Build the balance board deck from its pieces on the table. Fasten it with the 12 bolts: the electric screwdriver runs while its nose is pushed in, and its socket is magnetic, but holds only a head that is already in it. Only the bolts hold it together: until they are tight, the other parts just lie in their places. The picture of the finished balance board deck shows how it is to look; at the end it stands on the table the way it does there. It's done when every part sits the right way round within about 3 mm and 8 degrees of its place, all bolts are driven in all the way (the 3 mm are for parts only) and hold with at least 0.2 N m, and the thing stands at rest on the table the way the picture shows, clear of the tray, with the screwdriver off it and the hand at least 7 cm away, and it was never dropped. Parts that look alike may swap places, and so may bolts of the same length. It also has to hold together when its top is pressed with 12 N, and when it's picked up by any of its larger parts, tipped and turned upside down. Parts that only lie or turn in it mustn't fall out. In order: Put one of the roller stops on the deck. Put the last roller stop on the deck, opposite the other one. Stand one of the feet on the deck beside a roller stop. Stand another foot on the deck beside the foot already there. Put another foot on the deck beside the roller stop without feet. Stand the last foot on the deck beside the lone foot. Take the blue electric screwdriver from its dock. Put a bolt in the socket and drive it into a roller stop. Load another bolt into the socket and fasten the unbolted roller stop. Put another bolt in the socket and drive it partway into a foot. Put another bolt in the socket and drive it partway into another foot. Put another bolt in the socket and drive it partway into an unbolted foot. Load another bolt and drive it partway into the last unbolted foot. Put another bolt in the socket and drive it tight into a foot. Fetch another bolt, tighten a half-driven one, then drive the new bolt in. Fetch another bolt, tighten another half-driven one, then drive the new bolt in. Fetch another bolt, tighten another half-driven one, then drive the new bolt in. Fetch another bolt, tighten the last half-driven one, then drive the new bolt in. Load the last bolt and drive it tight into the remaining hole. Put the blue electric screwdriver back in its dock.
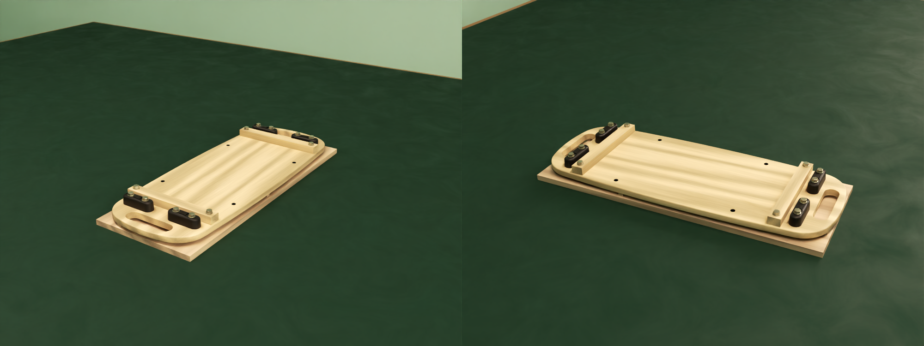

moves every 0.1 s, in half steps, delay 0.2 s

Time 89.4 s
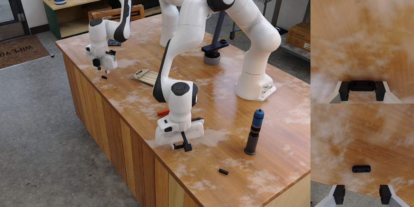C537 R424715611500600500581500442049e474589684 L522726471502599489404499473036e556598552

R500500500 L498500501448500485500e456574607
L498500501450502484500
L498500501454502486500
L500500503463502489500
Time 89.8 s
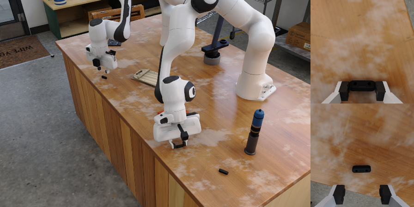C537 R424715611500600500581500442049e474589684 L522726470512588455404500474036e548608571

L498498501473500492514
L500498500485500496500
hold
hold
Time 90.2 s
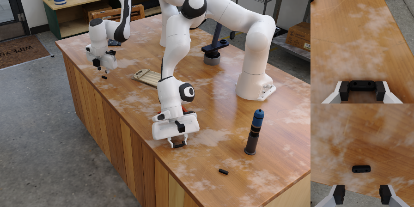C537 R424715611500600500581500442049e474589684 L522726471517574435403500474042e544625589

hold
L500500500
L500500500503500500500
L500502500515500504500
L500500500527500508500
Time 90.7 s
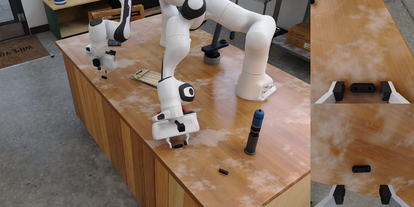C537 R424715611499600500581500442049e474589684 L522726471517574435403500474050e544627591

L500498503545500512500e522398396
L498498504560500516500
L497494502566498520500e554400369
L498492504563500519500
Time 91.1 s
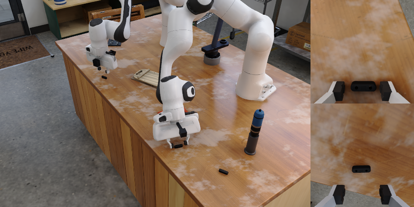C537 R424715611500600500581500442049e474589684 L522726471512589455403500474050e546613578

L496492505552500515500
L498492501537500511500
L498496504519500506500
R500500500
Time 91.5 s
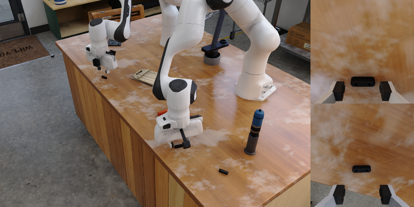C537 R424715611499600500581500442049e474589684 L522725472502600493403500474050e556598555

hold
hold
hold
L500500500
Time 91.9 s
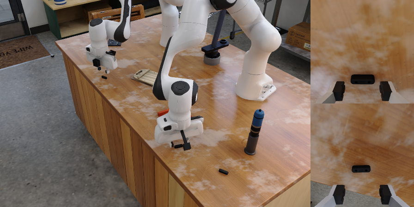C537 R424715611500600500581500442049e474589684 L522725473500600498403499474050e558596551

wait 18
L502502496
L501504492
L500508493
L500512497
L502512499
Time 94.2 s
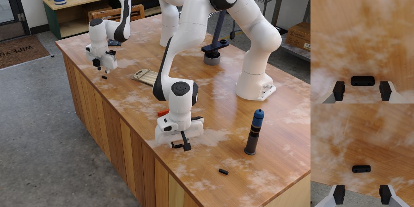C537 R424715611500600500581500442049e474589684 L522725472500600498403499474050e558597551

hold
hold
L500500500500500500460
L500500500500500500460
